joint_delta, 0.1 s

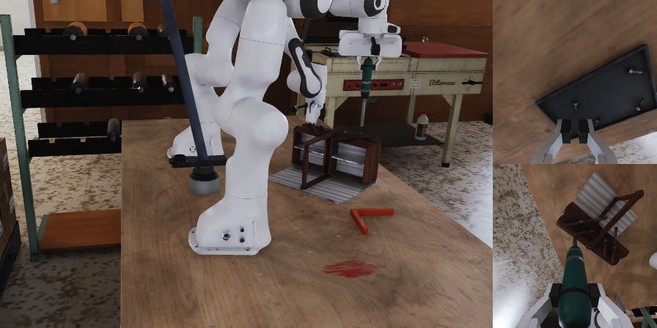R joints 18 9 20 97 -4 75 -36, 546 5 402, 0 -1 -100, -97 26 0, 30. L joints -32 32 10 124 -12 25 -43, 580 557 41, 0 0 -100, 52 85 0, 9. Camera -231 -1581 674, 22 91 -34, 98 -22 3

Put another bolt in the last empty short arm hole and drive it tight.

R500500500499501501500470 L501500499501500499501501
